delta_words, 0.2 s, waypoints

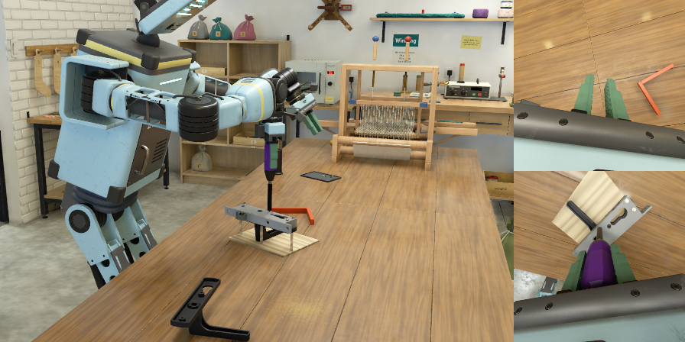R 45 389 1649, 1 100 0, 27 0 -96, 33. L 214 362 2042, 55 82 -14, -61 29 -74, 17. Base. Camera 637, 0 24 97, 100 -1 0

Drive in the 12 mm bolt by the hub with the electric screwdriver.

R left 1 down 4 away 1 tipaway 0 close 33 L right 0 B500500500
